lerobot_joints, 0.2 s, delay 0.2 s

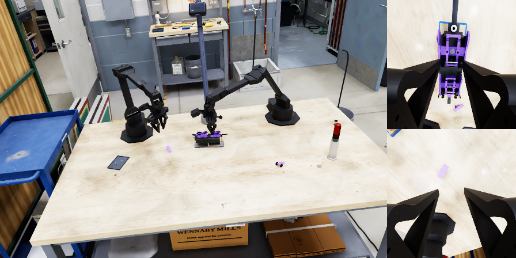R joints 37 -9 113 0 77 -20, 299 -291 160, -1 -1 -100, 84 -55 0, 40. L joints 66 35 64 0 80 -32, 270 -6 91, 1 -2 -100, 99 -14 1, 32. Camera 1719 -132 1003, -85 1 -52, 7 99 -9
{"right_j1.pos": 37.1, "right_j2.pos": -9.3, "right_j3.pos": 112.8, "right_j4.pos": -0.4, "right_j5.pos": 77.4, "right_j6.pos": -19.6, "right_grip.pos": 60, "left_j1.pos": 66.2, "left_j2.pos": 34.8, "left_j3.pos": 64.0, "left_j4.pos": 0.1, "left_j5.pos": 80.1, "left_j6.pos": -31.8, "left_grip.pos": 48}

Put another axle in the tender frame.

{"right_j1.pos": 37.1, "right_j2.pos": -9.4, "right_j3.pos": 112.8, "right_j4.pos": -0.4, "right_j5.pos": 77.4, "right_j6.pos": -19.6, "right_grip.pos": 60, "left_j1.pos": 66.1, "left_j2.pos": 34.6, "left_j3.pos": 64.2, "left_j4.pos": 0.2, "left_j5.pos": 80.1, "left_j6.pos": -31.8, "left_grip.pos": 72}
